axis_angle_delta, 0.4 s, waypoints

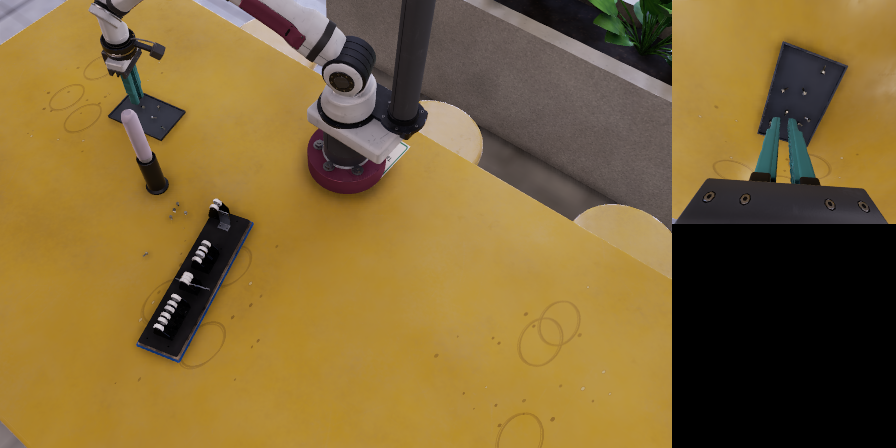R 170 -471 798, 2 -4 -100, 92 40 0, 11. Camera 673 495 1875, -41 -32 -85, -62 79 0

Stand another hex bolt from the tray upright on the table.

position: -0.1 1.6 -2.1; rotation: -0.01 0.01 -1.00 12.8
